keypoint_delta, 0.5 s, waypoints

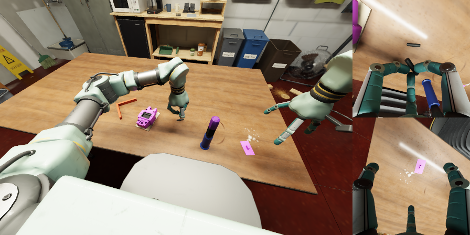R 405 368 251, -1 100 -1, -98 0 22, 142, tips 0 -82 147, 71 41 147, -71 41 147. L 18 467 401, 8 100 -3, 68 -3 73, 10, tips 0 15 133, 9 -7 131, -10 -7 131. Base. Camera 558, 0 78 63, 100 0 0

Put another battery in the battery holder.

R499500500501499500501500500 L352502511505500495523498493t500497498i499502499m500502500 B500500500
